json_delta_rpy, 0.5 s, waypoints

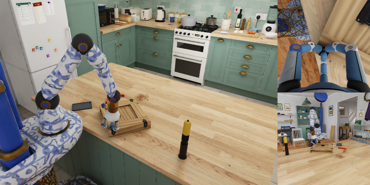R 326 -158 57, 3 20 -98, 78 -62 -10, 12, tips 0 -14 132, 11 6 132, -13 7 132. Base. Camera -385 -884 868, 71 51 -49, 58 -81 0

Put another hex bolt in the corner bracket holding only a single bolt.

{"arm": {"position": {"x": -0.1, "y": -1.7, "z": 9.7}, "rotation": {"roll": -0.8, "pitch": 0.1, "yaw": 0.0}, "grip": 0.09, "thumb": {"thumb_x": 0.0, "thumb_y": -0.1, "thumb_z": 0.0}, "index": {"index_x": -0.3, "index_y": -0.1, "index_z": 0.0}, "middle": {"middle_x": -0.7, "middle_y": 0.4, "middle_z": 0.6}}}
